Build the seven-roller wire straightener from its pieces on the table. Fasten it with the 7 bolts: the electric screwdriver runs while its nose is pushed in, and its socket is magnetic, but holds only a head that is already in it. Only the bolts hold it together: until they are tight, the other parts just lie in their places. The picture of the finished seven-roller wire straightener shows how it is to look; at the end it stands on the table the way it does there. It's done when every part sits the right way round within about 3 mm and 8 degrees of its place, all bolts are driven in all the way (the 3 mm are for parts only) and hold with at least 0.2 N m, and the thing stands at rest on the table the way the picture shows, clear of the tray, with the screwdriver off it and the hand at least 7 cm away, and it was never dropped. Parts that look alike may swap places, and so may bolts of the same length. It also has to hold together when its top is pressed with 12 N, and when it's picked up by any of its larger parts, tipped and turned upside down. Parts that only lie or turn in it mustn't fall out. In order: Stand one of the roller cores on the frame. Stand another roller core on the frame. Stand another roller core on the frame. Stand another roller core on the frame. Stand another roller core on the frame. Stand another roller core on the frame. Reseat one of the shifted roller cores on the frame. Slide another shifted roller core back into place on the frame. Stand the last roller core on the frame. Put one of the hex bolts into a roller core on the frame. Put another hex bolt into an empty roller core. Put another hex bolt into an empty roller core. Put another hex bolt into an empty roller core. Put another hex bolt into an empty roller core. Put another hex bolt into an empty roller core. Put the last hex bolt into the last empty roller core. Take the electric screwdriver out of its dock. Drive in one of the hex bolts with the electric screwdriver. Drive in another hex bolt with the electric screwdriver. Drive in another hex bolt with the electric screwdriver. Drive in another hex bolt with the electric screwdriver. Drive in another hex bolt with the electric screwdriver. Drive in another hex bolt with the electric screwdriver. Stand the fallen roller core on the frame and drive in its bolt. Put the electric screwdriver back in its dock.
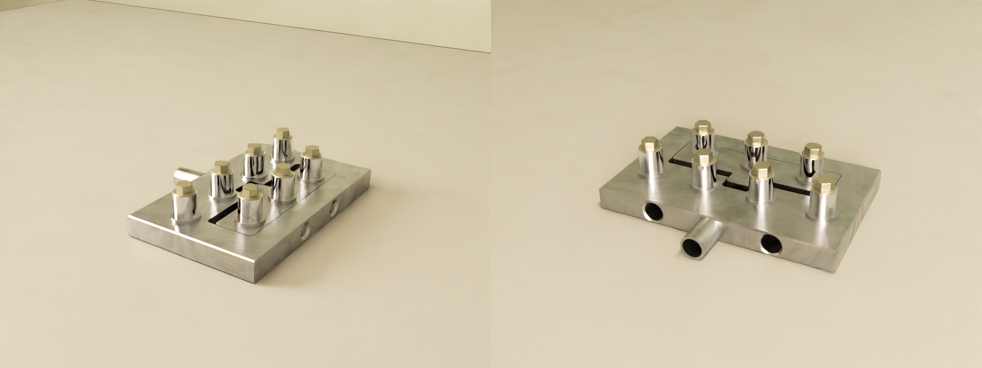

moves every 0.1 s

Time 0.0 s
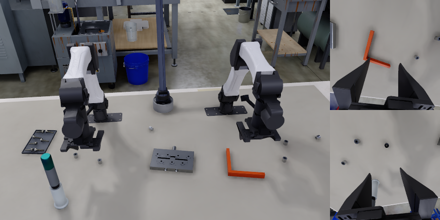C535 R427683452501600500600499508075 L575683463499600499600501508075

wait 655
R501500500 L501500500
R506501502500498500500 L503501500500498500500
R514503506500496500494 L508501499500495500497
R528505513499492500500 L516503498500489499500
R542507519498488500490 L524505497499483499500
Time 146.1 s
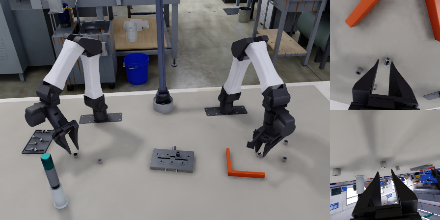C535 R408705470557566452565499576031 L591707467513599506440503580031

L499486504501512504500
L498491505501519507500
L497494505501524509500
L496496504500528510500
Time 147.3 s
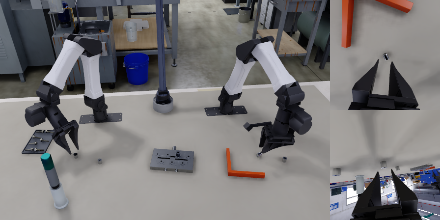C535 R408705470557566452565499576031 L591704469494600498502502600031

L497498501492532509500
L497498501491532508500
L497498501491531508500
L497498501490531507500
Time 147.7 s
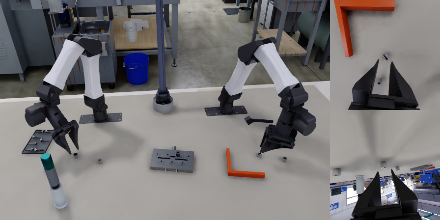C535 R408705470557566452565499576031 L591703469486599494528510595031

L497498501489531507500
L497498501489531506500
L498498500488531506500
L498498499487531506500
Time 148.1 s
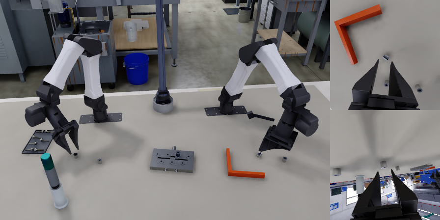C535 R408705470557566452565499576031 L591703469479597490551520584031

L498499499486530505500
L498499499486530505500
L498499499485530504500
L499499499484529504500
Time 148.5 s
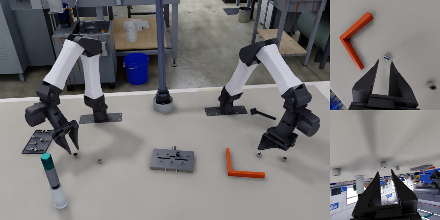C535 R408705470557566452565499576031 L590702470472595486570531565031

L499498498483529503500
L499498498483529503500
L499498498482529502500
L500497498481528502500
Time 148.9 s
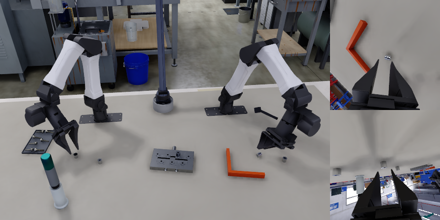C535 R408705470557566452565499576031 L590702470465592481582540541031

L500497498481528501500
L500497498480528501500
L499497497480528501500
L499498497479527500500
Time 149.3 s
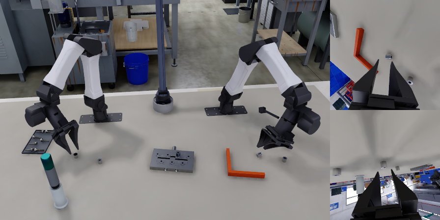C535 R408705470557566452565499576031 L590702470459588476588545514031

L499497497479527500500
L500497497478526499500
L500497496478526498500
L500497496477526498500
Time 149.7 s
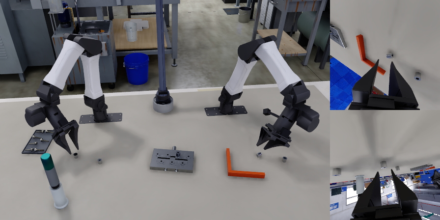C535 R408705470557566452565499576031 L590701471453584472588545487031

L500497496477525498500
L500497496476525497500
L500497496476524497500
L500497496476524496500
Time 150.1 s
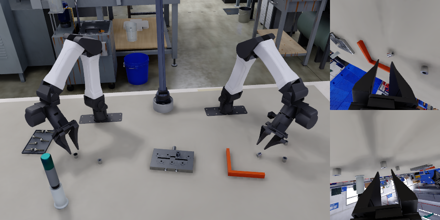C535 R408705470557566452565499576031 L590701471448579467584538461031

L501496495475524496500
L501496494475523495500
L500496494474523495500
L500497495474522495500
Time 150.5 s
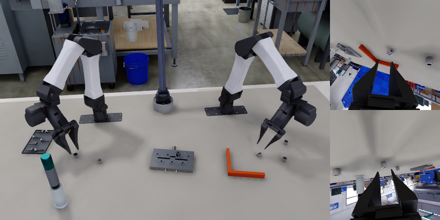C535 R408705470557566452565499576031 L590701471444574462575525438031

L500498495474521494500
L500500494476519494500
L500505494479516495500
L500509493483513496500
